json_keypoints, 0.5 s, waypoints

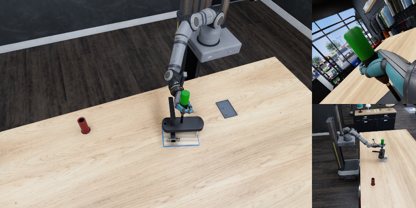R 610 -404 974, 87 49 -11, 49 -87 5, 0, tips 14 42 100, 19 49 103, 5 34 101. Base. Camera 1120 -767 1789, -58 22 -79, 35 94 0
{"arm": {"points": [506.2, -462.6, 986.9, 605.4, -395.7, 973.5, 615.2, -413.0, 974.4], "thumb": [14.3, 41.7, 100.3], "index": [19.1, 49.3, 102.7], "middle": [4.6, 34.5, 101.3]}, "base": [0.0, 0.0, 0.000]}

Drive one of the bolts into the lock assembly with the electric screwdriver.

{"arm": {"points": [505.7, -462.0, 983.3, 604.9, -395.1, 969.7, 614.7, -412.5, 970.6], "thumb": [5.2, 53.7, 93.3], "index": [18.1, 42.3, 99.7], "middle": [4.3, 35.3, 102.9]}, "base": [0.0, 0.3, 0.000]}
